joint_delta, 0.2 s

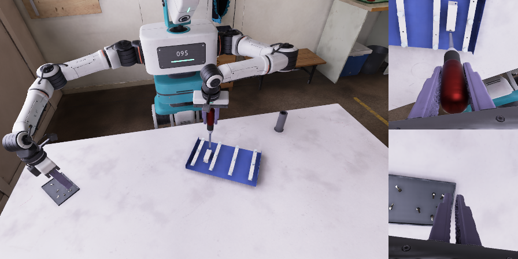R joints 82 72 -97 66 -75 76 -144, 455 -536 60, 2 19 -98, 72 68 15, 8. L joints 98 25 -91 105 -69 97 66, 345 80 196, -26 6 -96, -25 -97 0, 35. Torso joints 338. Base. Camera 1037 -87 801, -73 10 -68, 17 98 -4

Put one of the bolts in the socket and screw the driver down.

R504491495465432504432501 L500499500501500499501490 B500500500
